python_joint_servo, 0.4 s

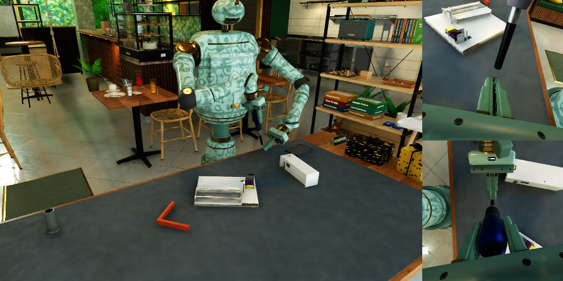R joints 60 26 -72 117 101 -106 14, 350 -14 1032, 0 29 -96, 97 22 6, 35. L joints 44 42 -89 91 129 -29 100, 349 52 864, 1 -84 -55, -100 -1 0, 2. Torso joints 441. Base. Camera 1427 -906 1505, -79 47 -39, 51 86 0
right.servo_j([1.052, 0.448, -1.255, 2.040, 1.756, -1.858, 0.251])
right.gripper.move(0.035)
left.servo_j([0.776, 0.727, -1.561, 1.595, 2.256, -0.508, 1.744])
left.gripper.move(0.002)
torso.move(0.441)
base.move(0.000, 0.000, 0.000)

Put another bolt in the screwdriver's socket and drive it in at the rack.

right.servo_j([1.054, 0.449, -1.254, 2.042, 1.758, -1.858, 0.252])
right.gripper.move(0.024)
left.servo_j([0.798, 0.733, -1.577, 1.618, 2.240, -0.496, 1.773])
left.gripper.move(0.000)
